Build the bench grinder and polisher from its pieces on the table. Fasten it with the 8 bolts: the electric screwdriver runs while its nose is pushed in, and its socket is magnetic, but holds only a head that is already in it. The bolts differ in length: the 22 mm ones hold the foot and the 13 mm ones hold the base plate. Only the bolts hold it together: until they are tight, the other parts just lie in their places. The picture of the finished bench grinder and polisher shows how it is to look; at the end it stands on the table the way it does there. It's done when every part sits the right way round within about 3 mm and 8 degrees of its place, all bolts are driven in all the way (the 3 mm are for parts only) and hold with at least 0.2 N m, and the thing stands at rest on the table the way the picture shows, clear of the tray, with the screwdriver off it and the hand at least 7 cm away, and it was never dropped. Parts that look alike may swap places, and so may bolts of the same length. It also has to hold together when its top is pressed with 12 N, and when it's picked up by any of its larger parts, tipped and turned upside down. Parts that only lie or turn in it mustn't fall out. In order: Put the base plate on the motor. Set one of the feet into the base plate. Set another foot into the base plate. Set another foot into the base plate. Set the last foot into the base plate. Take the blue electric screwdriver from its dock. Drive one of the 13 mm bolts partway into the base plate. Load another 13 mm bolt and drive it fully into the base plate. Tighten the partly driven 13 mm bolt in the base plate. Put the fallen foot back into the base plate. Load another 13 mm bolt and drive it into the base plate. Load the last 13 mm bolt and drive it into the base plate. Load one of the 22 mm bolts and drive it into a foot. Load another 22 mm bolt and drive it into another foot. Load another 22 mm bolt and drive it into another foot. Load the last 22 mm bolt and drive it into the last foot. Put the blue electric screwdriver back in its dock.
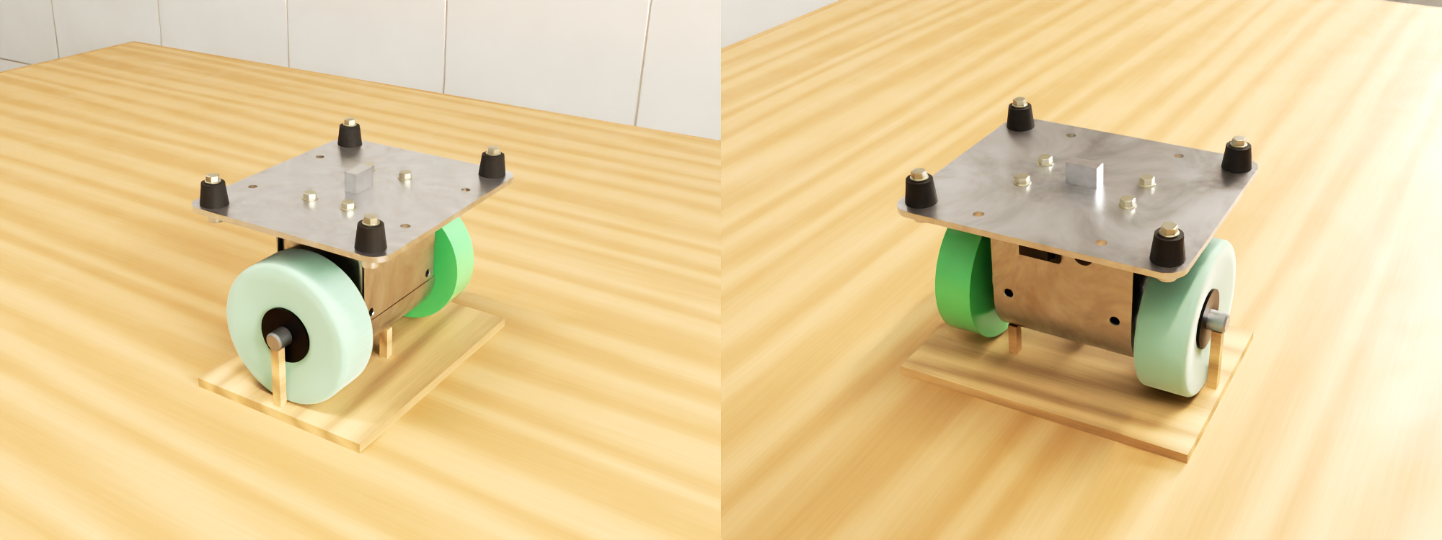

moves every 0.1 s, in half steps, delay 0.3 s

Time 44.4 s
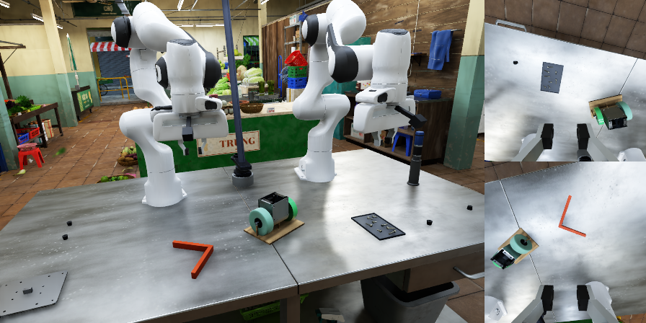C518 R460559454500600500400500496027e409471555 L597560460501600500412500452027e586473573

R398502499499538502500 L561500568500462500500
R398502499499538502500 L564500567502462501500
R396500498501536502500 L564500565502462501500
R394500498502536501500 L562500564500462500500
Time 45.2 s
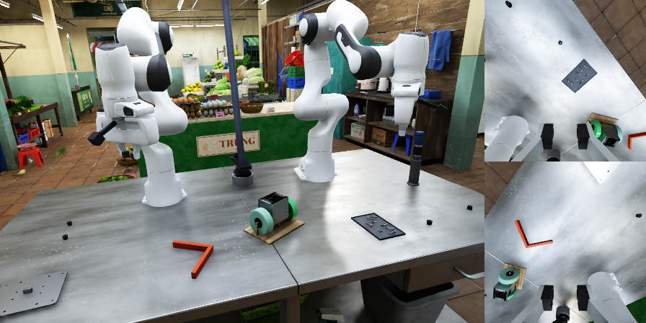C518 R416560454501600500413501550027e406473568 L624560489500600499453499412027e586470595

R397502497499538502500 L562500566500462500500
R397502497499538502500 L562500566500462500500
R398504499499536502500 L562502564502462501500
R411504499499532502500 L564502565502462501500
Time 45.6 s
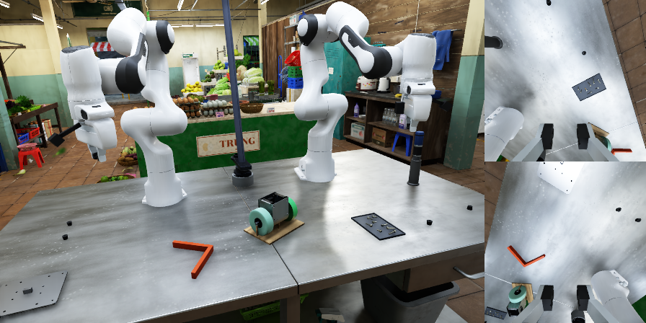C518 R394560454501600500431501573027e407473568 L638560503500600499480499402027e584471603

R427502499502526501500 L564502565502462499500
R451500498502518501500 L564502565501462498500
R471500500499510502500 L563502562500464500500
R488500499499504502500 L558502559500466500500
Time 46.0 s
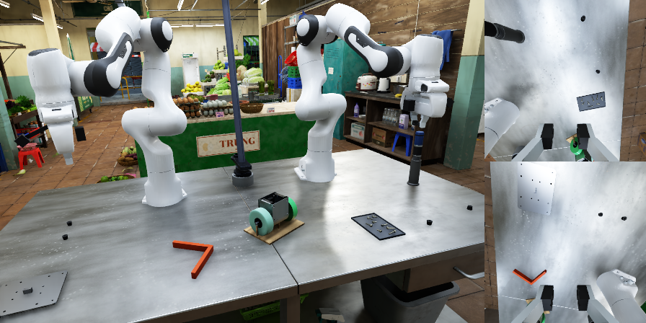C518 R374561454501600500452501588027e408472563 L651561517500600499508499400027e582471607

L548502550501470498500
L533500535501480498500
L520500523502488501500
L510498509
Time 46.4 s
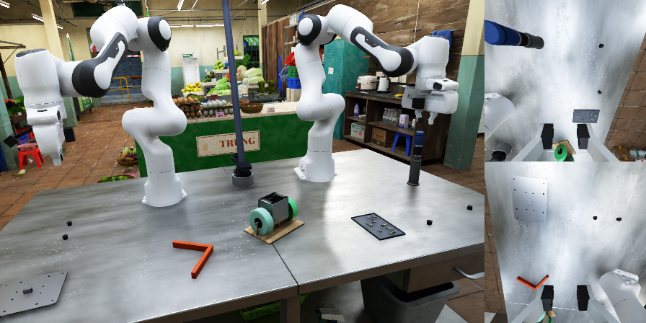C518 R368561454500600500458500591027e407471561 L664561530500600499534499406027e581471608

L503500503
L500500500501500498500
hold
hold
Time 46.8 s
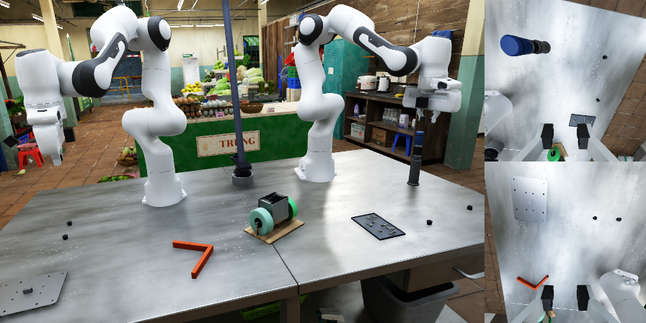C518 R368561453500600500458500591027e407471560 L668561534500600500542500409027e581471608

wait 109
R500500500500500500497
R498508493500500500507
R496520484500502500500
R495532475
R493538469
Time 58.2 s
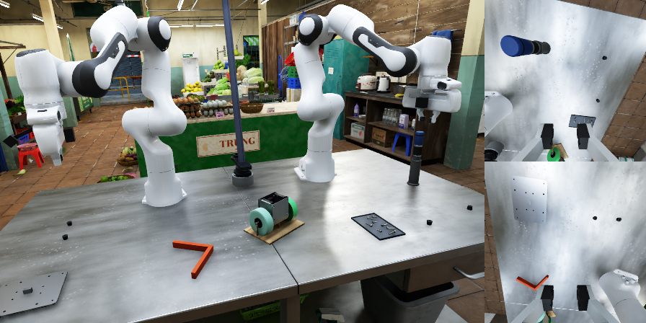C518 R368561453500600500458500591027e407471560 L668561534501600500542500409027e581471608

R490552457500504500500
R487564446
R484574441499506502500
R483576439498506501500
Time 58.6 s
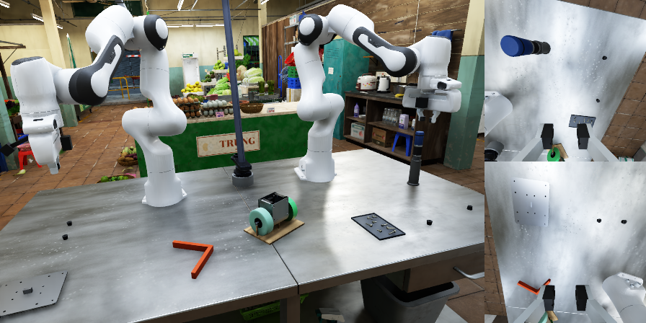C518 R367567449500600500459500591024e406470552 L668561534501600500542500409027e581471608

R483578439498506499500
R483578439
R483578439498504501500
R483578439498506501500
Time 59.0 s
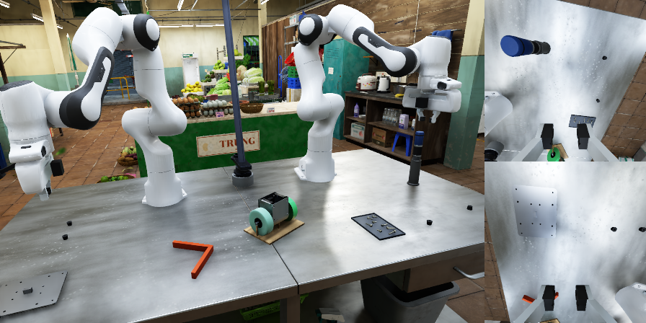C518 R364581436500600501463500593024e403472532 L668561534501600500542500409027e581471608

R483578437
R485578437499504502500
R487582444499504502500
R488584455498504499500
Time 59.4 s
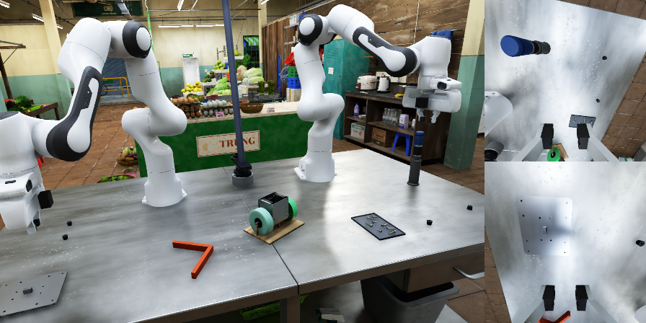C518 R360598423500600500466500594024e400480511 L668561534501600500542500409027e581471608

R490580470498504499500
R494568484
R500548494
R500530500
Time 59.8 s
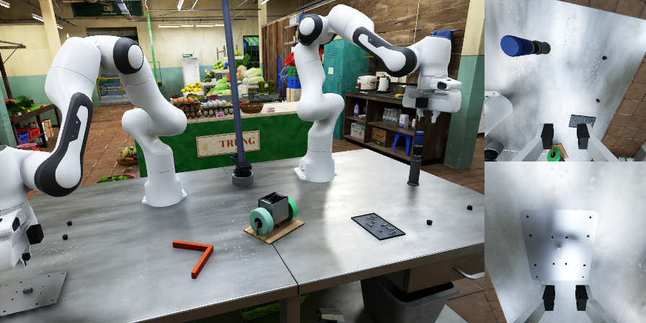C518 R357616412500600501469499595024e397492494 L668561534501600500542500409027e581471608

R500514500
hold
hold
hold
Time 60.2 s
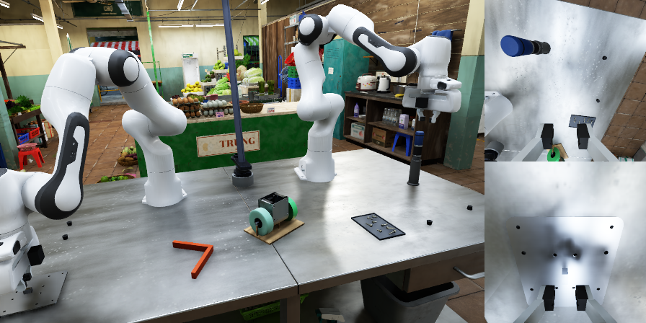C518 R357627409500600500470500595024e396499487 L668561534501600500542500409027e581471608

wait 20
R500502500
R501506498
R501512498
R500514500
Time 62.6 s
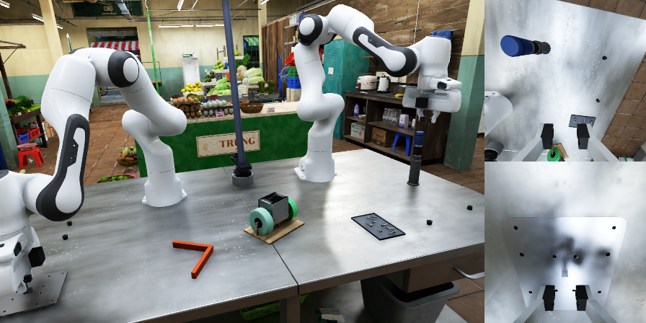C518 R357627410500600500470500595024e396499487 L668561534501600500542500409027e581471608

R499514502
R502512501
R502512501
R500508500
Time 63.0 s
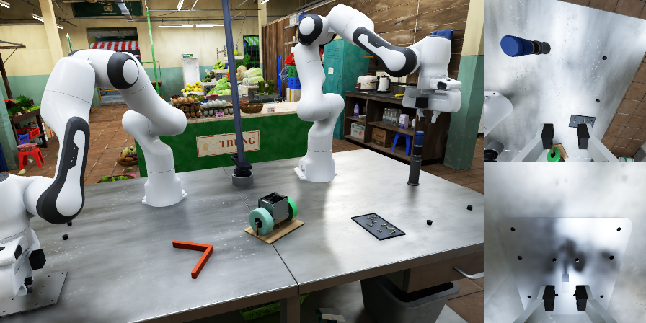C518 R357630409500600500470500595024e395500486 L668561534501600500542500409027e581471608

hold
R500500500
R502500501500500500476
hold
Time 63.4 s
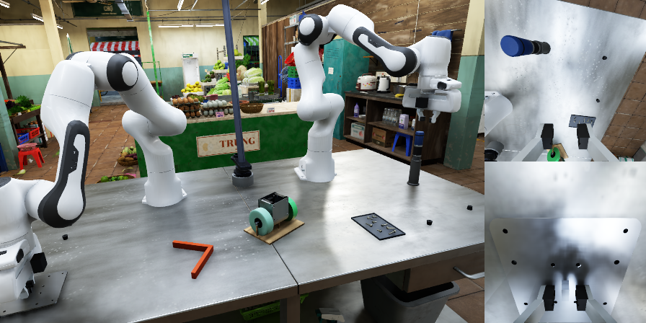C518 R357632410500600500470500595024e395502485 L668561534501600500542500409027e581471608

hold
hold
hold
hold
